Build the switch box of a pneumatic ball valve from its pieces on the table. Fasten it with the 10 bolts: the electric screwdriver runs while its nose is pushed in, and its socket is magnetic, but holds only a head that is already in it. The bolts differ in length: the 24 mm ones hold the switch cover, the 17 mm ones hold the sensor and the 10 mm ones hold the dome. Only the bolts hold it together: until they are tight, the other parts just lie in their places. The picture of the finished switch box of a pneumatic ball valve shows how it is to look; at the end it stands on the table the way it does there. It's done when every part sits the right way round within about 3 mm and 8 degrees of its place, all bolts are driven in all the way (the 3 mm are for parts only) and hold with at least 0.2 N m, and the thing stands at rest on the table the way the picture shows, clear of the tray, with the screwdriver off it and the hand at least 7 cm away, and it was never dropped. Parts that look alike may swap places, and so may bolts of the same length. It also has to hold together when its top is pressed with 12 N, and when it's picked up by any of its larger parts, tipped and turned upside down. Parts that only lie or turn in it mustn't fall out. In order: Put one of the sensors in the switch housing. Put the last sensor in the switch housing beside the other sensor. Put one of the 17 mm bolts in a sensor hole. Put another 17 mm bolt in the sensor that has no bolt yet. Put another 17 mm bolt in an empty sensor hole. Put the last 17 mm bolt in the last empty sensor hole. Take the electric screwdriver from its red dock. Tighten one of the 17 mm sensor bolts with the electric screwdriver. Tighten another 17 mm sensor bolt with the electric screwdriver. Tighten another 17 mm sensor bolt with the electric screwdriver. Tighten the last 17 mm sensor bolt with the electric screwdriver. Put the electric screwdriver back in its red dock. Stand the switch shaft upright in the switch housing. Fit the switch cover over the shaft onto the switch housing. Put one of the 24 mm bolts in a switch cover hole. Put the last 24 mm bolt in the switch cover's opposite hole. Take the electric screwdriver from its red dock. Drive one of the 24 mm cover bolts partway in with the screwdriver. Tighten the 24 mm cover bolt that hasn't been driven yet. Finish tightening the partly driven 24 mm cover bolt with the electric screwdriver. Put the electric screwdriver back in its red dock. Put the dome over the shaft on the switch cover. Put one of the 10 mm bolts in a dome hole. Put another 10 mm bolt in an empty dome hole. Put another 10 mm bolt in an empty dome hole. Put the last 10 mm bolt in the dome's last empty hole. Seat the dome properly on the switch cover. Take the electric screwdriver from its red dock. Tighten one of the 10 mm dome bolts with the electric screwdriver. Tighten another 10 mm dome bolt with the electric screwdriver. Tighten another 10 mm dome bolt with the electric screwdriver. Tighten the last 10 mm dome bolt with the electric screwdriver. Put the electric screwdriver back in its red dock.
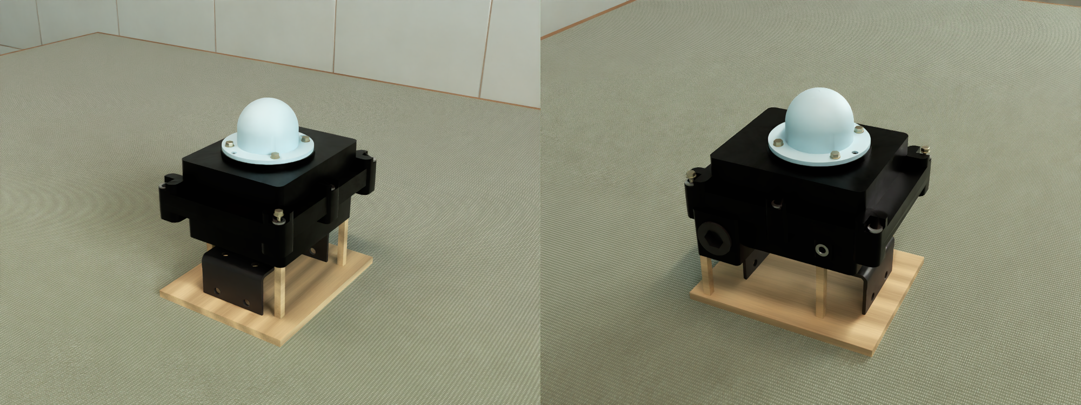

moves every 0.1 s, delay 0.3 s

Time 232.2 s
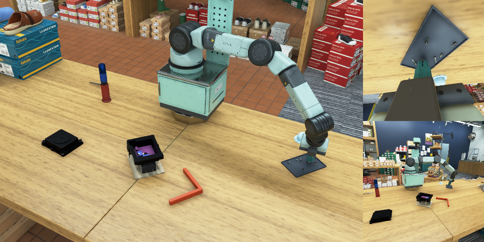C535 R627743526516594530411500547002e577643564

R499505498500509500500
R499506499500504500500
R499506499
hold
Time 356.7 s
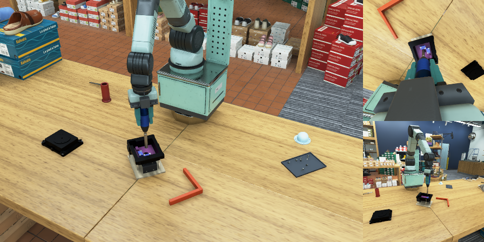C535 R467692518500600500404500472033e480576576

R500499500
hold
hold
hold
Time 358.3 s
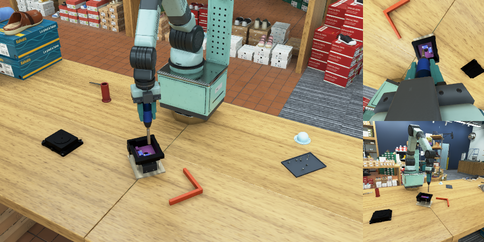C535 R469688518500600500404500472033e482575577

hold
hold
hold
hold
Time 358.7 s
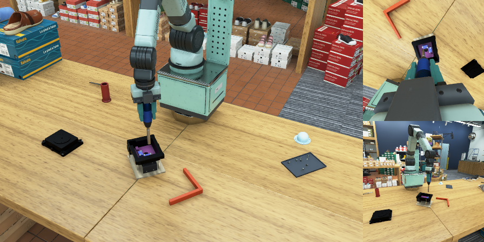C535 R469688518500600500404500472033e482575577

hold
hold
hold
hold
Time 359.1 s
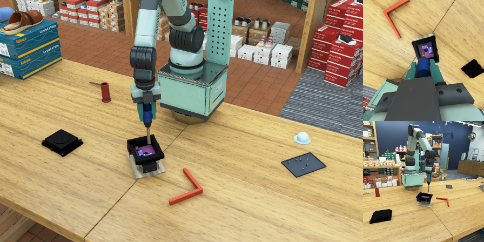C535 R469688518500600500404500472033e482575577

hold
hold
hold
hold
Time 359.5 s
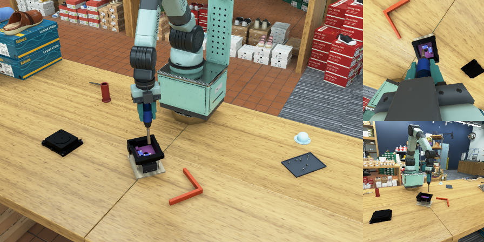C535 R469688518500600500404500472033e482575577

hold
hold
hold
hold
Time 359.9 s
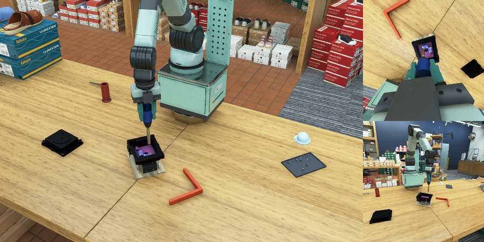C535 R469688518500600500404500472033e482575577

hold
hold
hold
hold
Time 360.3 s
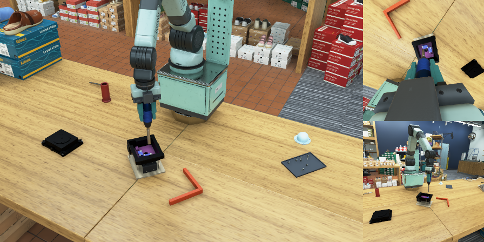C535 R469688518500600500404500472033e482575577

hold
hold
hold
hold
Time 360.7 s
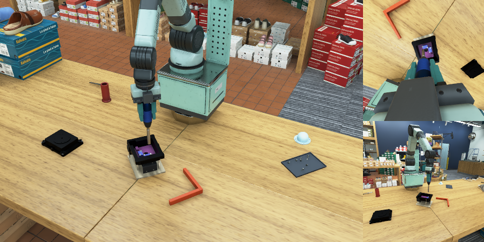C535 R469688518500600500404500472033e482575577

hold
hold
hold
hold
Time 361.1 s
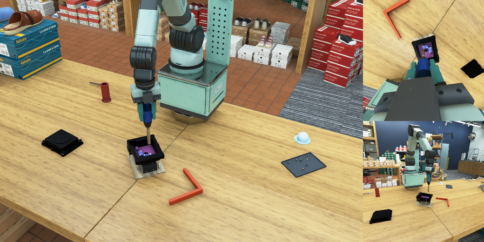C535 R469688518500600500404500472033e482575577

hold
hold
hold
hold
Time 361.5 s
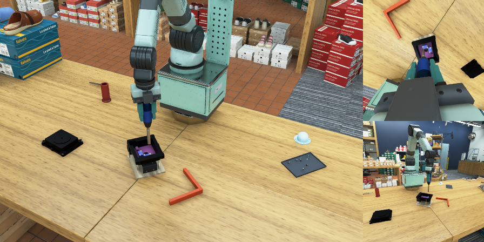C535 R469688518500600500404500472033e482575577

hold
hold
hold
R500501500
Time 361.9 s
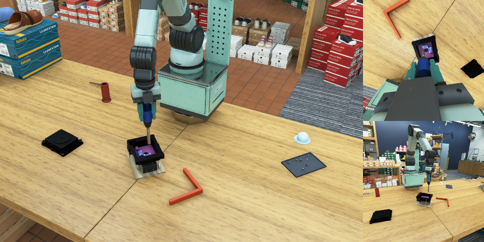C535 R469688518500600500404500472033e482575577

R500507500
R501515501
R501522501
R501524501
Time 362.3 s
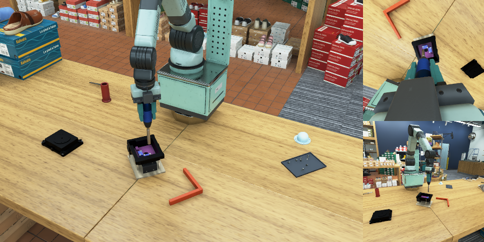C535 R469689518500600500404500472033e482575577

R500519501
R500511500
R500505500
R500502499
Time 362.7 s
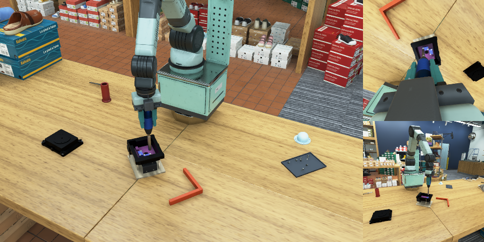C535 R470697518500600500404500472033e480578573

R500502500
R500502500
hold
hold
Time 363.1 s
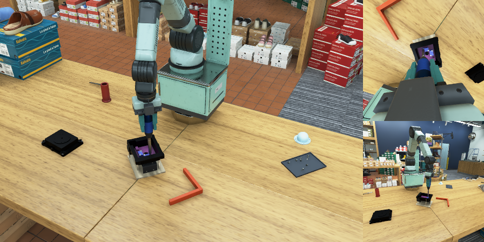C535 R470700518500600500404500472033e479580571

hold
hold
hold
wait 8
R500500502
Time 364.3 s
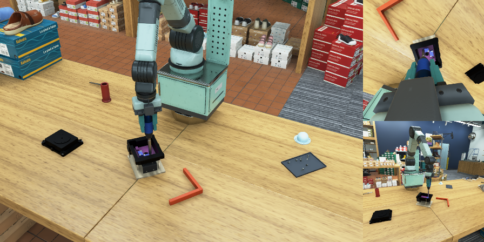C535 R470700518500600499404500472033e479580571

hold
R500501502
hold
R500502501
R500503501
R500503501
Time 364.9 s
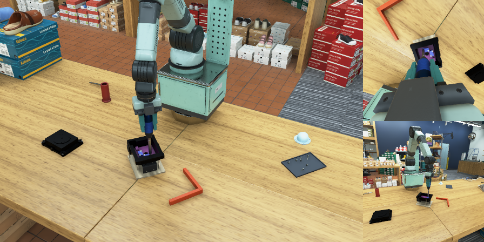C535 R470700518500600499404500472033e480580571

R500503502
hold
hold
hold
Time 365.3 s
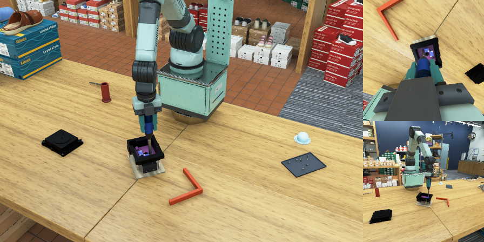C535 R470700518500600499404500472033e479580571

hold
hold
hold
hold
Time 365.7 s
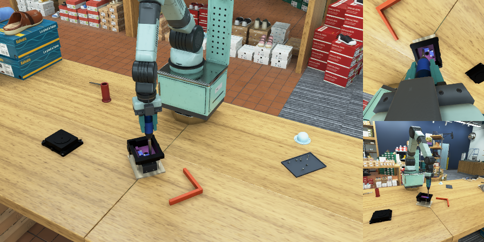C535 R470701518500600499404500472033e480580571

hold
hold
R500502500
R500503500
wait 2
R500502501
R500503501
hold
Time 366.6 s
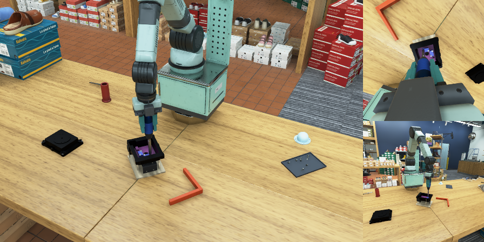C535 R470701518500600500404500472033e479580570

hold
hold
hold
R500503500
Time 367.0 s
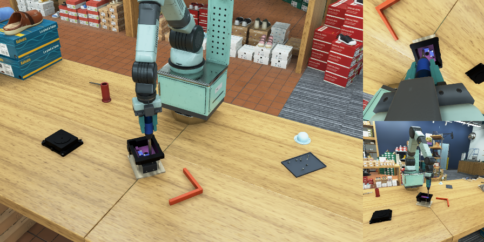C535 R470701518500600499404500472033e479580570

hold
hold
R500503501
hold
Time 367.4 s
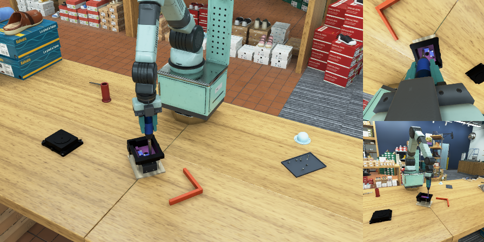C535 R470701518500600500404500472033e479580570

hold
hold
hold
hold
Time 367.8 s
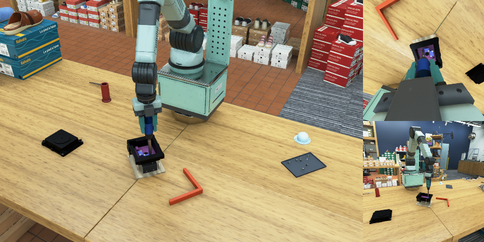C535 R470702518500600500404500472033e479580570

hold
hold
hold
hold
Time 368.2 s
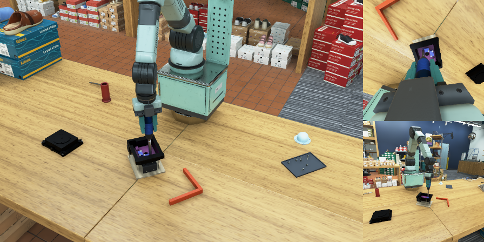C535 R470702518500600499404500472033e479580570

hold
hold
hold
hold
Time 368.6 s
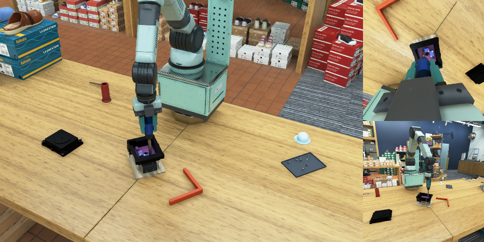C535 R470702518500600499404500472033e479580570

hold
R500503500
hold
hold
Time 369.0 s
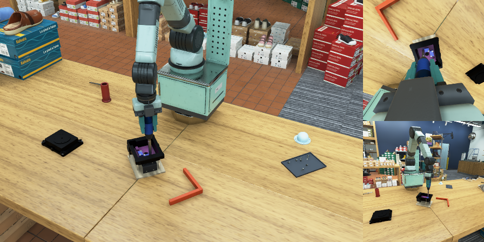C535 R470702518500600499404500472033e479580570

hold
R500503501
hold
hold
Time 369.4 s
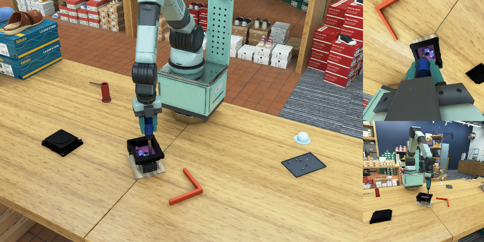C535 R470702518500600500404500472033e479581570

hold
hold
hold
R500503500
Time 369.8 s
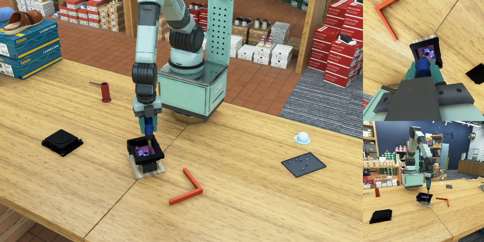C535 R470702518500600499404500472033e479581570

R500503500
hold
hold
hold
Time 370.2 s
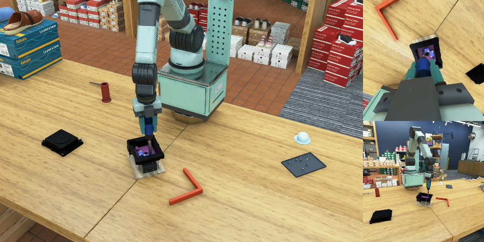C535 R470702518500600500404500472033e479581570

R500503501
hold
hold
hold
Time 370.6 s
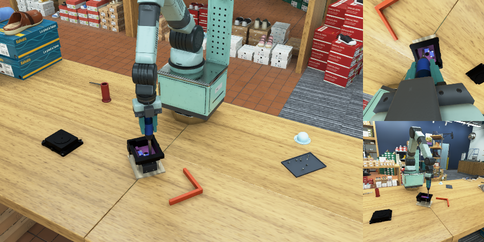C535 R470702518500600500404500472033e479581570

R500503501
R500503500
hold
R500503501
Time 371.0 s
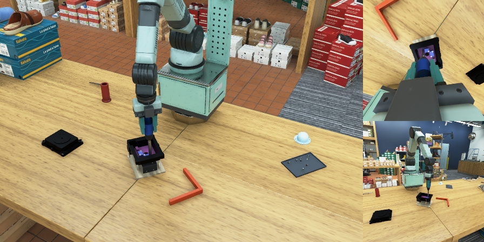C535 R470703518500600499404500472033e479581570

hold
R500503501
hold
hold
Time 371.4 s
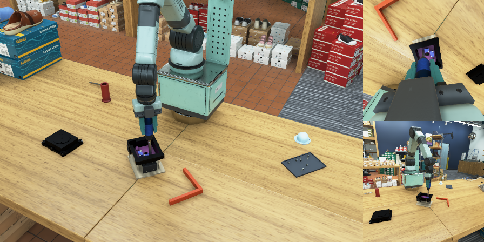C535 R470703518500600499404500472033e479581569

hold
hold
hold
hold
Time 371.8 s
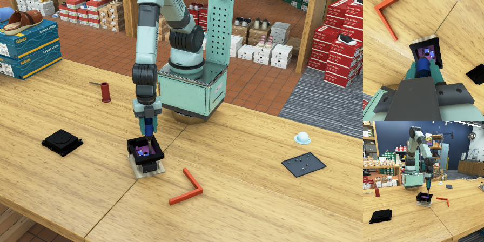C535 R470703518500600499404500472033e479581569

hold
hold
hold
hold
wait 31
